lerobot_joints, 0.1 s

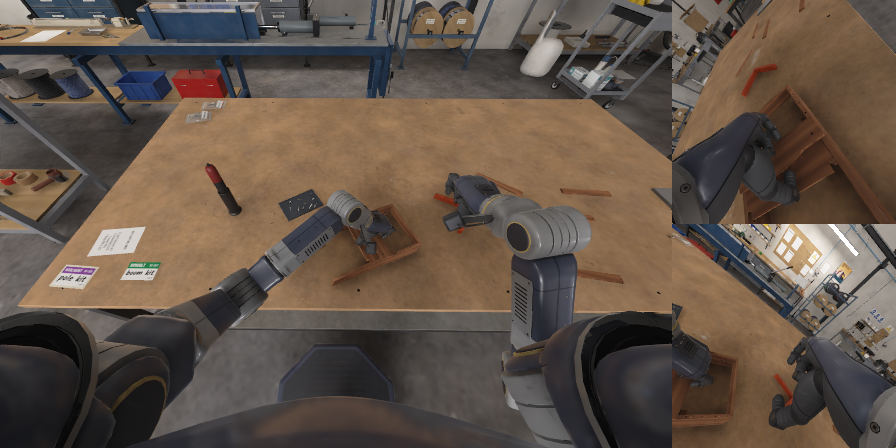R joints 76 30 -62 132 28 -84 12, 448 -271 253, 34 0 -94, 94 0 34, 33, tips 15 14 109, 15 80 109, 6 44 74, -10 40 66, -21 39 60. L joints -6 37 -45 73 35 -66 -22, 473 -122 50, 5 6 -100, -36 93 4, 33, tips 16 -14 109, 15 -80 110, 6 -44 74, -10 -40 66, -21 -39 59. Torso joints 578. Base. Head 0 55. Camera 105 -2 669, 57 0 -82, 0 -100 0
{"right_j1.pos": 76.0, "right_j2.pos": 30.5, "right_j3.pos": -62.1, "right_j4.pos": 132.3, "right_j5.pos": 28.2, "right_j6.pos": -83.5, "right_j7.pos": 11.6, "right_grip.pos": 34, "right_thumb_x.pos": 15.4, "right_thumb_y.pos": 14.2, "right_thumb_z.pos": 109.0, "right_index_x.pos": 15.4, "right_index_y.pos": 80.1, "right_index_z.pos": 109.3, "right_middle_x.pos": 6.0, "right_middle_y.pos": 43.7, "right_middle_z.pos": 74.1, "right_ring_x.pos": -10.0, "right_ring_y.pos": 40.3, "right_ring_z.pos": 65.9, "right_little_x.pos": -21.1, "right_little_y.pos": 39.1, "right_little_z.pos": 59.6, "left_j1.pos": -6.2, "left_j2.pos": 37.4, "left_j3.pos": -44.8, "left_j4.pos": 72.9, "left_j5.pos": 34.7, "left_j6.pos": -66.4, "left_j7.pos": -21.9, "left_grip.pos": 34, "left_thumb_x.pos": 15.8, "left_thumb_y.pos": -14.1, "left_thumb_z.pos": 108.9, "left_index_x.pos": 15.4, "left_index_y.pos": -80.1, "left_index_z.pos": 109.8, "left_middle_x.pos": 6.2, "left_middle_y.pos": -43.5, "left_middle_z.pos": 74.3, "left_ring_x.pos": -9.8, "left_ring_y.pos": -40.4, "left_ring_z.pos": 65.8, "left_little_x.pos": -21.1, "left_little_y.pos": -39.1, "left_little_z.pos": 59.5, "t1.pos": 578.3, "forward.pos": 0.0, "left.pos": 0.0, "turn_left.pos": 0.0, "pan.pos": -0.1, "tilt.pos": 54.9}

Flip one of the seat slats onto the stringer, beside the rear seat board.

{"right_j1.pos": 76.0, "right_j2.pos": 30.5, "right_j3.pos": -62.1, "right_j4.pos": 132.3, "right_j5.pos": 28.2, "right_j6.pos": -83.5, "right_j7.pos": 11.6, "right_grip.pos": 34, "right_thumb_x.pos": 15.3, "right_thumb_y.pos": 13.4, "right_thumb_z.pos": 108.3, "right_index_x.pos": 15.1, "right_index_y.pos": 80.0, "right_index_z.pos": 109.3, "right_middle_x.pos": 6.1, "right_middle_y.pos": 43.3, "right_middle_z.pos": 73.6, "right_ring_x.pos": -10.0, "right_ring_y.pos": 40.3, "right_ring_z.pos": 65.3, "right_little_x.pos": -20.9, "right_little_y.pos": 39.0, "right_little_z.pos": 59.6, "left_j1.pos": -7.3, "left_j2.pos": 38.6, "left_j3.pos": -44.5, "left_j4.pos": 72.1, "left_j5.pos": 34.9, "left_j6.pos": -66.6, "left_j7.pos": -21.1, "left_grip.pos": 34, "left_thumb_x.pos": 15.9, "left_thumb_y.pos": -14.1, "left_thumb_z.pos": 108.9, "left_index_x.pos": 15.4, "left_index_y.pos": -80.3, "left_index_z.pos": 109.8, "left_middle_x.pos": 6.2, "left_middle_y.pos": -43.5, "left_middle_z.pos": 74.3, "left_ring_x.pos": -9.8, "left_ring_y.pos": -40.5, "left_ring_z.pos": 65.9, "left_little_x.pos": -20.9, "left_little_y.pos": -39.1, "left_little_z.pos": 59.5, "t1.pos": 578.3, "forward.pos": -0.1, "left.pos": 0.2, "turn_left.pos": 0.0, "pan.pos": -0.1, "tilt.pos": 54.9}
